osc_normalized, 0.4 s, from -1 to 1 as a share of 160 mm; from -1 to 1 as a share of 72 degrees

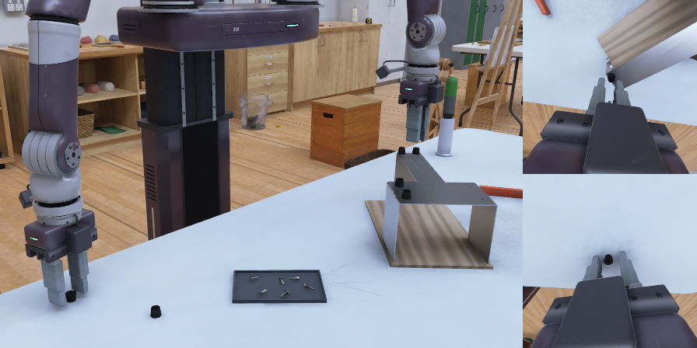R 251 -548 780, 0 0 -100, 27 -96 0, 34. L 403 204 921, 1 0 -100, 2 -100 0, 19. Base. Camera 1001 -878 1231, -67 67 -32, 71 71 1

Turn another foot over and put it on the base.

[0.003, -0.002, -0.002, 0.001, 0.002, -0.007, 0.99, -0.163, 0.253, 0.067, 0.014, -0.131, 0.114, 0.38, 0.000, 0.000, 0.000]
